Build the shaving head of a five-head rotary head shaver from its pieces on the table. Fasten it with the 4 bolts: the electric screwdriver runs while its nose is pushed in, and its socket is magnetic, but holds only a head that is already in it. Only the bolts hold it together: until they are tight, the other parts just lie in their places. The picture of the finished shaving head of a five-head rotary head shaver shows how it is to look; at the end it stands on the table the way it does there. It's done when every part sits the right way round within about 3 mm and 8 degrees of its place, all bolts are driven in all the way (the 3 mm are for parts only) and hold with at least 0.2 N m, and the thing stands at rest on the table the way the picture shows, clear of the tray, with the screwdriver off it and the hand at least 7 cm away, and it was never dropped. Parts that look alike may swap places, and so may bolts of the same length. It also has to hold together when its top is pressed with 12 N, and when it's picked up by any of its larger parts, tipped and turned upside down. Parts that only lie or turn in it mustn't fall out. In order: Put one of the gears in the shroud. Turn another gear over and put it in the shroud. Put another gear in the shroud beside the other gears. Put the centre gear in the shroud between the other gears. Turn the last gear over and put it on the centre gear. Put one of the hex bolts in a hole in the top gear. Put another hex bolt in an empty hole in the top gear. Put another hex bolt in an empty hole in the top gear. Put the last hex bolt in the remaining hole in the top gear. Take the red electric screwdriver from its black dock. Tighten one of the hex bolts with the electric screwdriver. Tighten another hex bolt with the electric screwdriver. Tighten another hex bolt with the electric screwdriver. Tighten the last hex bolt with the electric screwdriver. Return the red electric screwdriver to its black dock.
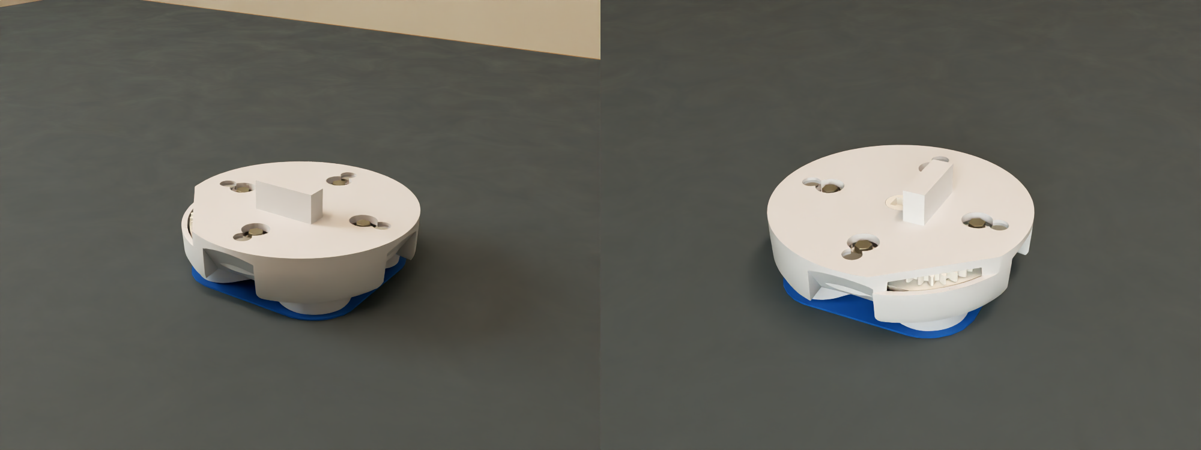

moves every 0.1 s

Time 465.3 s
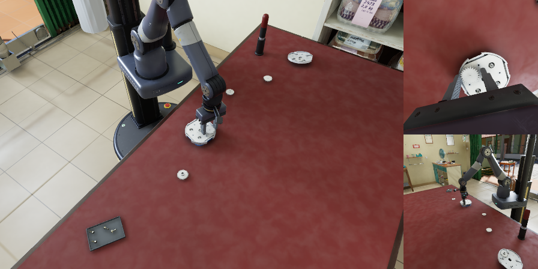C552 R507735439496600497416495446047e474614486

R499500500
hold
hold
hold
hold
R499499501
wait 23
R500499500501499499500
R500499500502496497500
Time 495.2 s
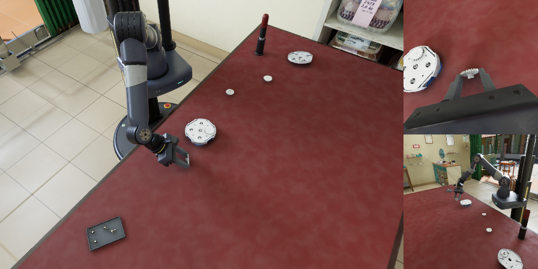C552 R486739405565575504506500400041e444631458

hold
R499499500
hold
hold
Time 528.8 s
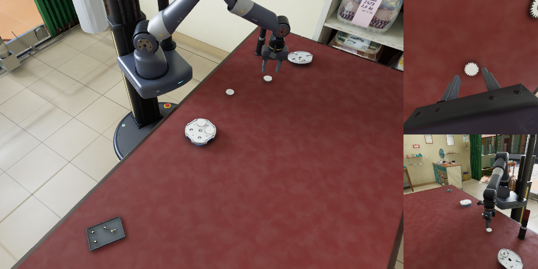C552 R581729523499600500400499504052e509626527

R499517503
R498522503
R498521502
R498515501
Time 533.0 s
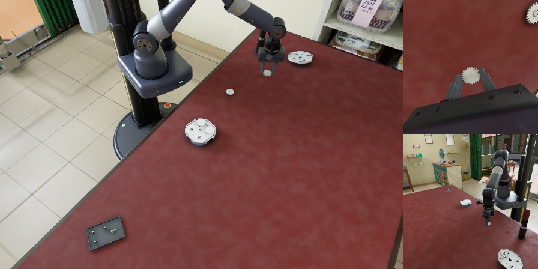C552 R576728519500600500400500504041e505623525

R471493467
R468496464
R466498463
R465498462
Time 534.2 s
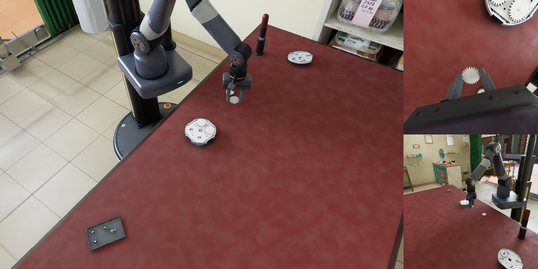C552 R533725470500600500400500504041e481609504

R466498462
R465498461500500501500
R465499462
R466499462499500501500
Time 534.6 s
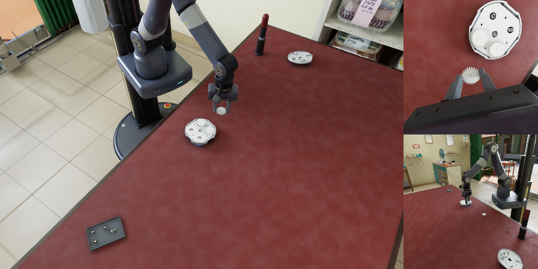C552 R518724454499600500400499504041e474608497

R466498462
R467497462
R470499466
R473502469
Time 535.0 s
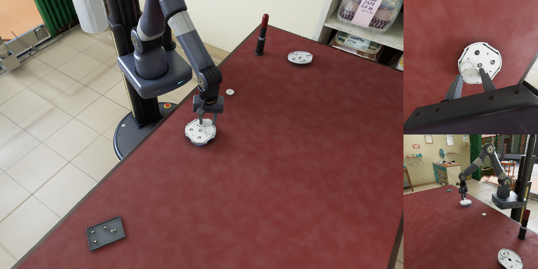C552 R504724437499600500400499504041e468609490

R480506477
R485510484
R492512492
R497512497
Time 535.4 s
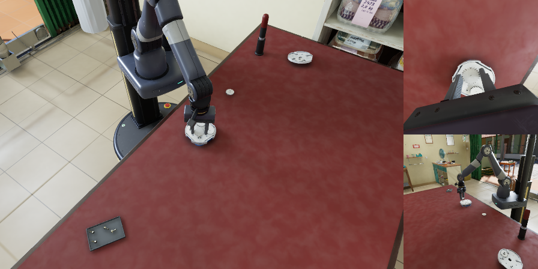C552 R497728430498600499400498504041e467612484

R499509500
R499506501
hold
R500500500
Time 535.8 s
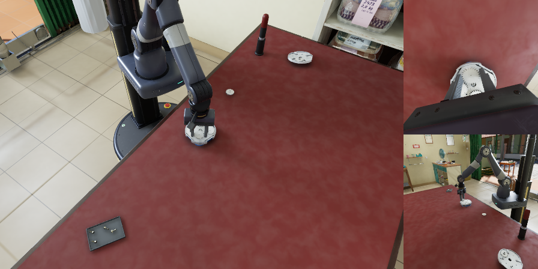C552 R497731430498600499400498504041e468613483

hold
hold
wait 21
R500501501
R500502502500501501500
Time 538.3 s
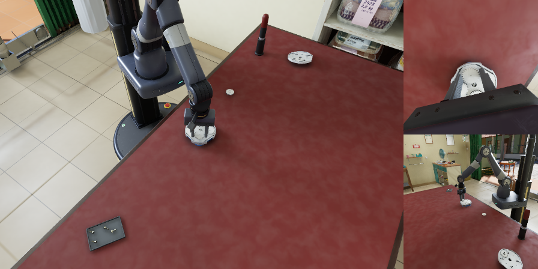C552 R497731430498600499400498505041e468613482

R500504502
R500505501
R499505501
R499499500
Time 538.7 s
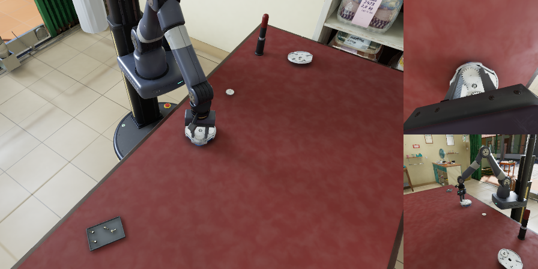C552 R497733430497600499400497505041e469614482

R499497500
hold
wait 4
R500500501
R500501501
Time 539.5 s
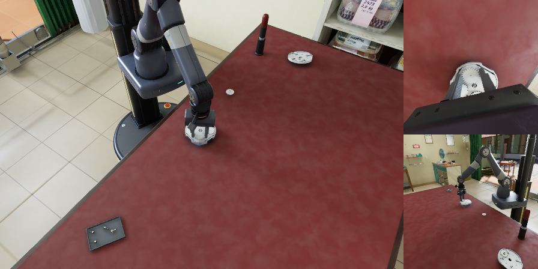C552 R497733430497600499400497505041e468614482

hold
R500501501
R500501501
R499502501
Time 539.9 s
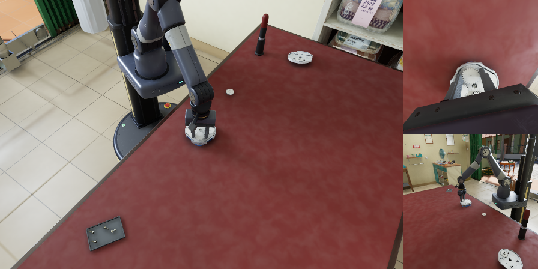C552 R498734430497600499400497505041e469614482

R498502501
R498502501
R498501500
hold
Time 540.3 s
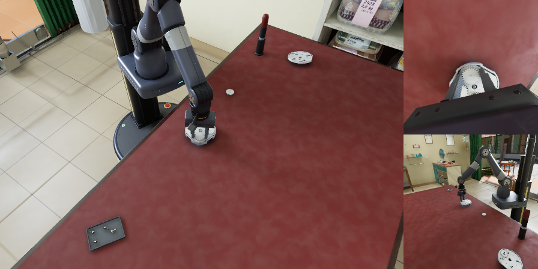C552 R497734430498600499400498505041e469615481

R499501499
R500501499
R500501500
hold
R500501501
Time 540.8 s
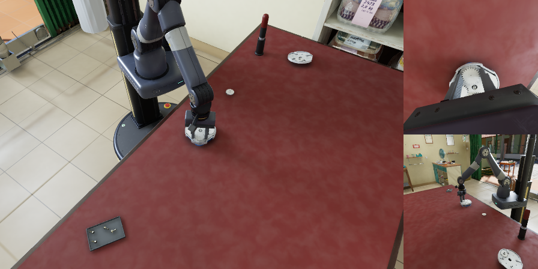C552 R497735430497600499400497505041e469615481

R499501502
hold
R499501501
R499501500
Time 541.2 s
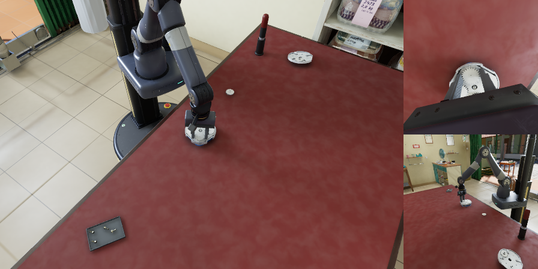C552 R497735430497600499400497505041e469615481

R499501500500500500500
hold
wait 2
R499502500500502500500
R499503500500508500500
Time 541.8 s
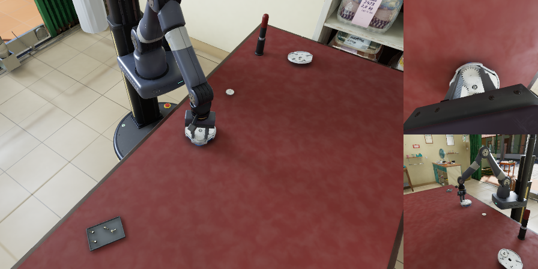C552 R497735430497600499400497508041e469615481

R499504500500514500500
R499505500500516500500
R499505500500516500500
R499504501500517500500
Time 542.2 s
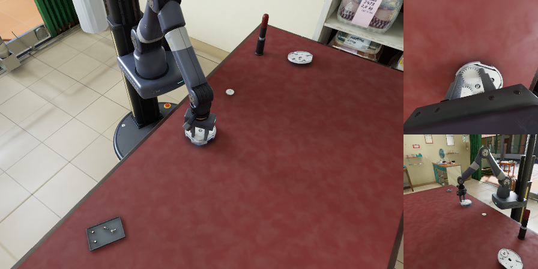C552 R497735430497600500405497530041e469615481

R499504501500517500500
R499505501500516500500
R499505500500516500500
R499505500500517500500
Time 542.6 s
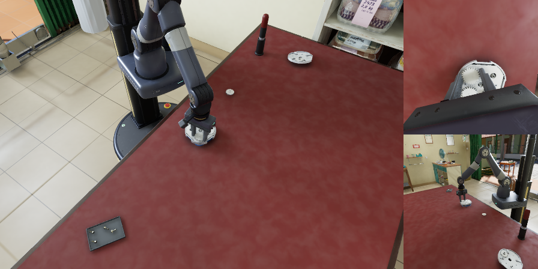C552 R497735430497600500415497552041e469615481

R499505500500517500500
R499504501500517500500
R499504501500516500500
R499504501500516500500
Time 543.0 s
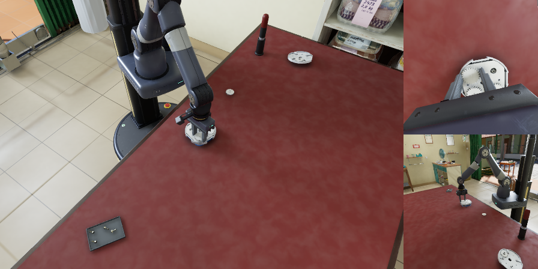C552 R497735430497600501430497572041e469615480

R499504501500517500500
R499504501500517500500
R499504501500516500500
R499502501500516500500
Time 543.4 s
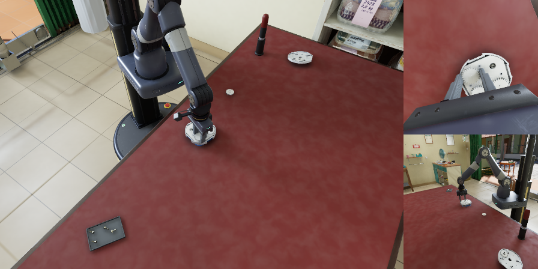C552 R497735430497600501449498586041e469616480

R499502500501517500500
R499502500501517500500
R499502501500517500500
R500500500500496500500
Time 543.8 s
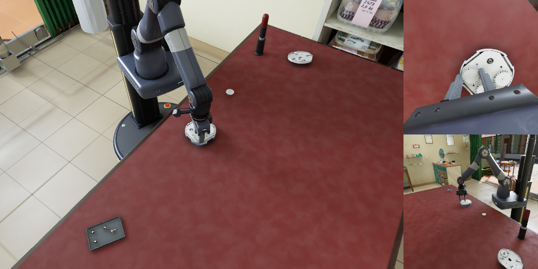C552 R497735430498600502468498595041e469616480

hold
hold
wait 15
R499500500500499500500
R499500500500496500500
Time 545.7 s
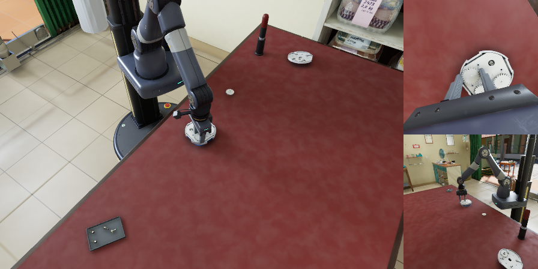C552 R497735430497600502459497591041e469616480

R499500500500493500500
R500500500500494500500
hold
hold
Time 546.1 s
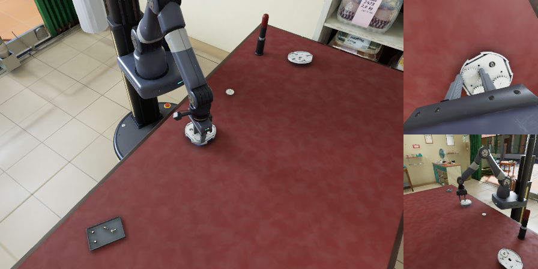C552 R497735430497600502453497588041e469616480

R499500500500500500514
R499500500500500500504
hold
hold
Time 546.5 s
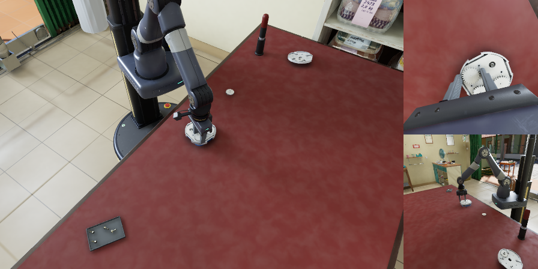C552 R497735430497600502453497588045e469616480

hold
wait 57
R500498500
R500495501
R500489502500500499500
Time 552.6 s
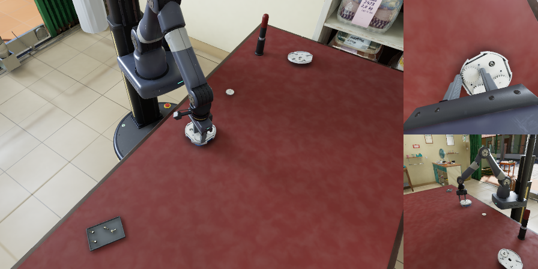C552 R497734431497600502453497588045e469615480

R501483504500500499513
R504480510501500497500
R509481518503500494500
R514486527505499491500
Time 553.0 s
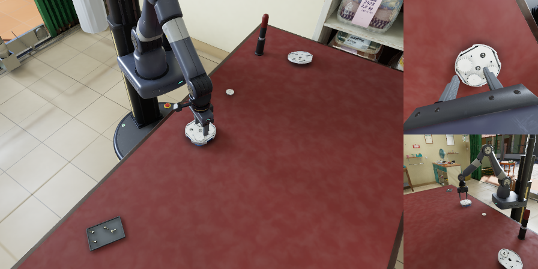C552 R500726436504600505453498588058e466611486

R517494536507499489500
R519499541507499487500
R520501544508499486500
R521502545508498486500
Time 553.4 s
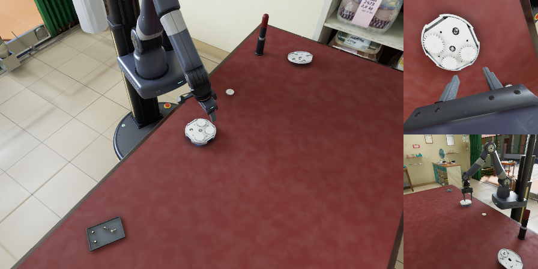C552 R509726455523596516451497587058e465607492

R522503545508498486500
R522502545508499485500
R522502546508499485500
R521503546508499486500
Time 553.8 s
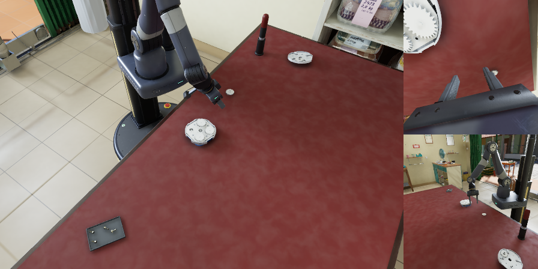C552 R519727475542587527448499586058e466606496

R521503546509499486500
R521503545509499485500
R521503544508498485500
R518502539507498487500
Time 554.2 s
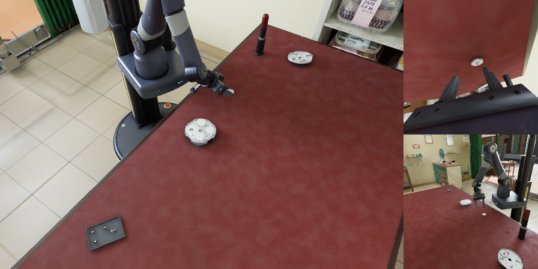C552 R529729494558572538446499584058e471608496

R514501532506499490500
R510500522504500493500
R506501514502500495500
R502500506
